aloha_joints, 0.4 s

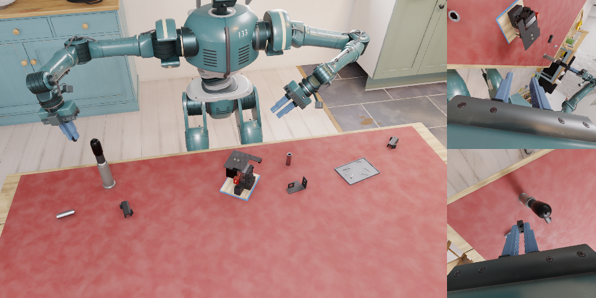R joints 92 95 -82 86 -80 97 5, 348 -566 253, 6 18 -98, 19 96 19, 11. L joints 39 80 -45 134 114 -52 50, 321 153 231, 6 -77 -64, 16 -62 77, 33. Torso joints 390. Base. Camera 1342 -214 1029, -73 12 -68, 17 99 -1
[0.681, 1.396, -0.793, 2.339, 1.996, -0.907, 0.871, 0.30, 1.607, 1.653, -1.440, 1.509, -1.399, 1.701, 0.082, 0.10, 0.390, 0.000, 0.000, 0.000]

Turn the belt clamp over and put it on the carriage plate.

[0.512, 1.232, -0.849, 2.160, 2.307, -0.806, 0.228, 0.37, 1.631, 1.565, -1.355, 1.595, -1.170, 1.896, 0.512, 0.00, 0.390, 0.000, 0.000, 0.000]
